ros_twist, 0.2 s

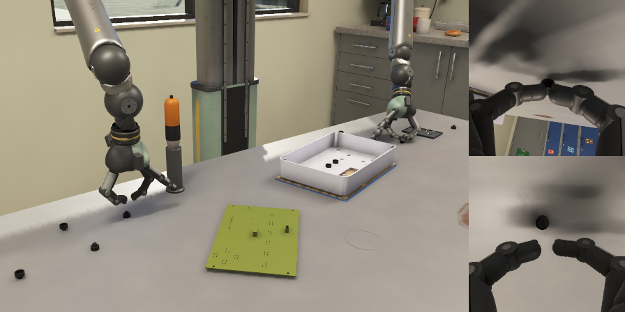R 273 -566 42, -9 2 -100, -4 100 2, 10, tips 0 -15 129, 23 103 129, 0 13 131, -23 103 129. L 347 367 12, 42 -47 -78, 62 77 -13, 1, tips 0 11 129, 23 -86 141, 0 -8 130, -23 -86 141. Base. Camera 1172 -986 514, -73 58 -35, 62 78 1

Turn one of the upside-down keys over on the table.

right_twist: {linear: {x: 0.000, y: 0.000, z: 0.000}, angular: {x: 0.00, y: 0.00, z: 0.00}}
right_gripper: {position: 0.011}
right_thumb: {thumb_x: 0.000, thumb_y: 0.000, thumb_z: 0.000}
right_index: {index_x: 0.000, index_y: 0.000, index_z: 0.000}
right_middle: {middle_x: 0.000, middle_y: 0.000, middle_z: 0.000}
right_ring: {ring_x: 0.000, ring_y: 0.000, ring_z: 0.000}
left_twist: {linear: {x: -0.021, y: 0.016, z: -0.011}, angular: {x: 0.00, y: 0.00, z: 0.00}}
left_gripper: {position: 0.000}
left_thumb: {thumb_x: 0.000, thumb_y: 0.007, thumb_z: 0.007}
left_index: {index_x: 0.000, index_y: 0.000, index_z: 0.000}
left_middle: {middle_x: 0.000, middle_y: -0.012, middle_z: 0.009}
left_ring: {ring_x: 0.000, ring_y: 0.000, ring_z: 0.000}
cmd_vel: {linear: {x: 0.000, y: 0.000}, angular: {z: 0.00}}
